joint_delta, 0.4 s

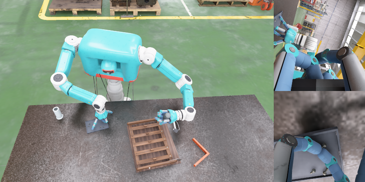R joints 82 14 -80 79 79 -81 21, 431 32 4, 1 0 -100, 50 87 0, 0, tips 0 -6 111, 89 0 114, 0 6 111, -90 0 114. L joints 12 62 2 86 -30 70 -16, 465 387 205, 36 -93 1, 85 33 40, 0, tips 0 0 113, 6 0 77, 0 -11 77, -8 0 77. Torso joints 363. Base. Camera 1047 340 1105, -65 -8 -76, -18 98 4

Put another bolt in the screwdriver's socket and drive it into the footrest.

R511507512511511486503500t500507494i494500504m500488490r502500501 L500503499502499499502501t501499500i515499440m503488440r486497440 B500500500
